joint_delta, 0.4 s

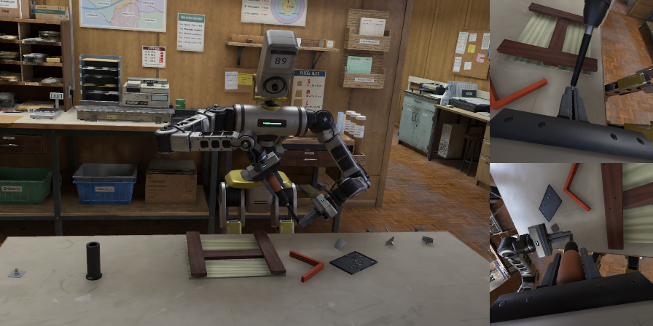R joints 79 43 -79 115 95 -64 69, 393 -29 987, 2 57 -82, 1 -82 -57, 35. L joints 21 34 -30 105 -99 77 -57, 396 76 856, -2 -75 -66, -100 2 0, 2. Torso joints 411. Base. Camera 1879 -429 1515, -94 18 -28, 16 98 6

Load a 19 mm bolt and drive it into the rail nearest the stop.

R495496496502487510507490 L494493509491526492477499 B500500500
